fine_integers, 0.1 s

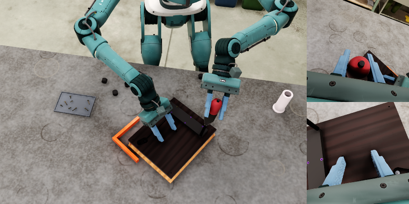R 648 -137 826, 47 38 -80, 63 -78 0, 56. L 689 -3 1001, 78 -27 -57, -26 -96 10, 34. Base. Camera 1154 -239 1830, -54 6 -84, 10 100 0
64766,-13712,82571,-26332,-9359,-8781,5606,68932,-274,100147,25939,-2717,13354,3364,0,0,0

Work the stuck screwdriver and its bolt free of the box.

64661,-14243,80698,-26630,-9368,-8339,5608,68970,-81,99855,26116,-2886,13409,1021,0,-1,0
